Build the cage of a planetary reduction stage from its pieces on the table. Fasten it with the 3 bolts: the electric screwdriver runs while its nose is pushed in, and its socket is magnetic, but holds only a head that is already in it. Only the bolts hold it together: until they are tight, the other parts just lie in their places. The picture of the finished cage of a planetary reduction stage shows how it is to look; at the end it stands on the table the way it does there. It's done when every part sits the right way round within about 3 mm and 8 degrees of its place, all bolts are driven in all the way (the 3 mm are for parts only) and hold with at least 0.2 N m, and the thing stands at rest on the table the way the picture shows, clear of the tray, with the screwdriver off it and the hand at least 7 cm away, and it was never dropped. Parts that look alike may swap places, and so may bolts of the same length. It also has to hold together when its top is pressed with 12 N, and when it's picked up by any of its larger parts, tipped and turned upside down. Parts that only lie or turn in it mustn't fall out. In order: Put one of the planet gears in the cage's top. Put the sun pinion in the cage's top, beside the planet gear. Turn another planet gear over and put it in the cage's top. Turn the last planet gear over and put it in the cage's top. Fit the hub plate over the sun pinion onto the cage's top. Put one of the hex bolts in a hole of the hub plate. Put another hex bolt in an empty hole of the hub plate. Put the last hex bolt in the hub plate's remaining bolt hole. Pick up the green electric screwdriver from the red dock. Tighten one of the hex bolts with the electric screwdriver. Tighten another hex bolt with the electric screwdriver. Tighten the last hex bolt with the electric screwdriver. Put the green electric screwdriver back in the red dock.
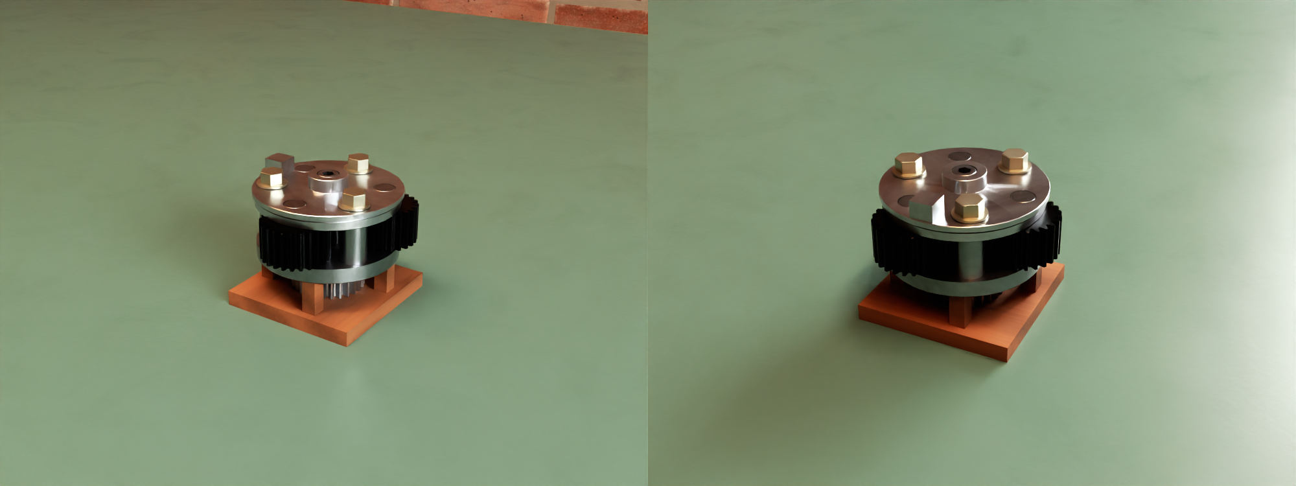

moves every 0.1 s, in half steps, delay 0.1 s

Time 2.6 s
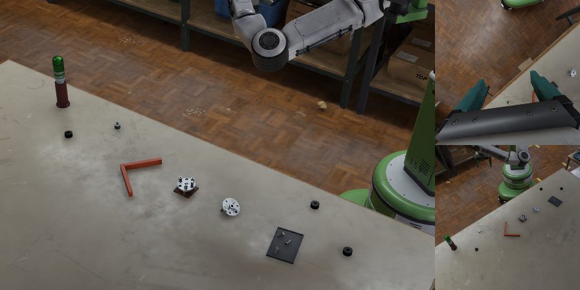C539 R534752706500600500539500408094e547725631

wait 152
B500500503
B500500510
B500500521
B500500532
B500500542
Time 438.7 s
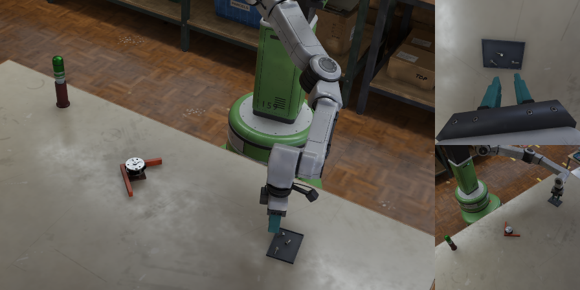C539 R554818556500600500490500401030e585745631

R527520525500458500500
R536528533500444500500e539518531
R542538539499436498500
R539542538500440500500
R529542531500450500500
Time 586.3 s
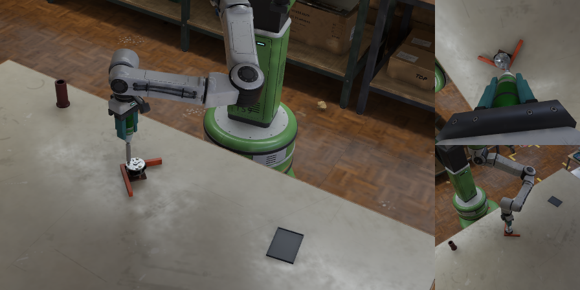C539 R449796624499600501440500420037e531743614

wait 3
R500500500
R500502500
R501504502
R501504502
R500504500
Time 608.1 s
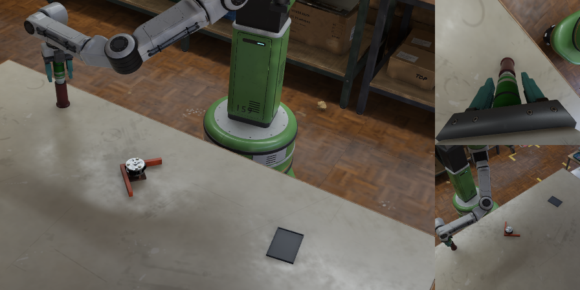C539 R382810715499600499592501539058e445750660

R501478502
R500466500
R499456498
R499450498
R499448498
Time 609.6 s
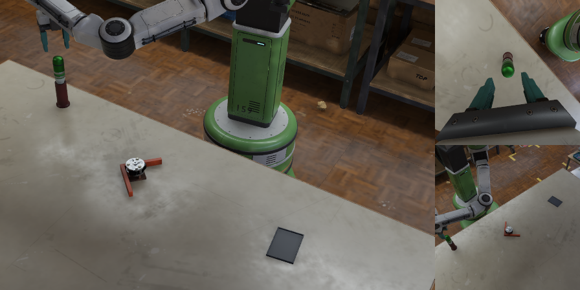C539 R382780715499600499592501539058e441736658

hold
hold
hold
hold
hold
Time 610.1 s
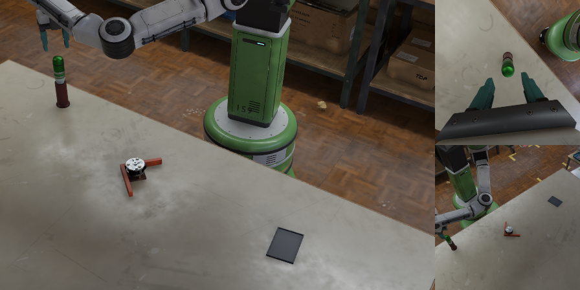C539 R382780715499600499592501539058e441736658

hold
hold
hold
hold
hold
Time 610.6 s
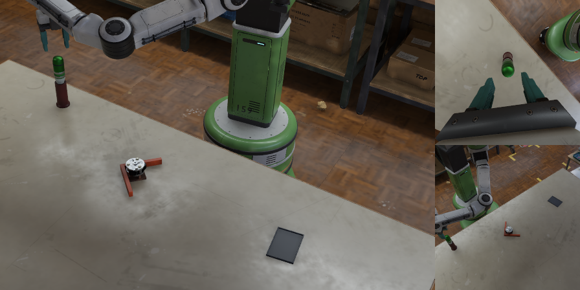C539 R382780715499600499592501539058e441736658

done
